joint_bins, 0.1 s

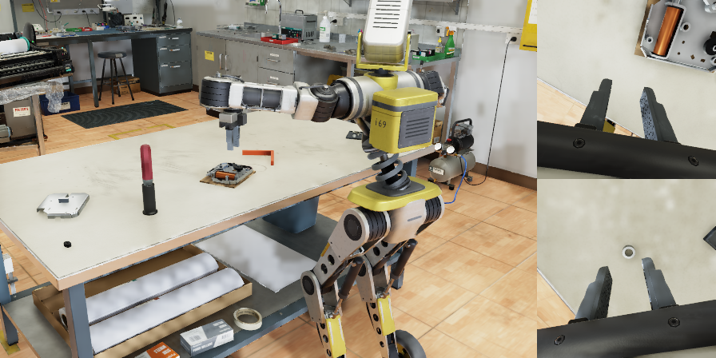R joints 59 56 -56 65 -109 90 -86, 498 -460 72, 0 -1 -100, 100 0 0, 36. L joints 116 72 -120 115 95 -83 -105, 382 327 168, 1 0 -100, 56 -83 0, 34. Torso joints 378. Base. Camera -1158 1157 730, 79 -50 -37, -53 -85 1

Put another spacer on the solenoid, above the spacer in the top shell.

125 126 127 124 127 123 126 82 128 128 128 128 128 128 128 78 128 128 128 128
